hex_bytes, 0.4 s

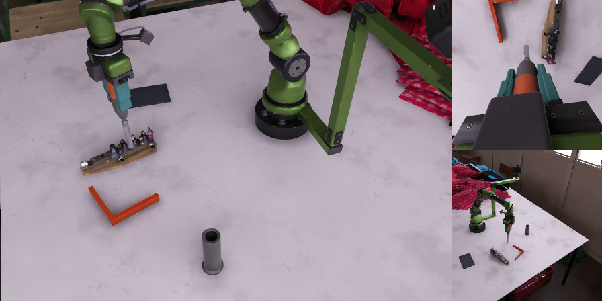R -242 592 765, 1 100 2, -67 -1 74, 35. Camera 858, -1 70 71, 100 1 0

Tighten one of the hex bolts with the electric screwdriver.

7C3B4592A7FB80490DFFF
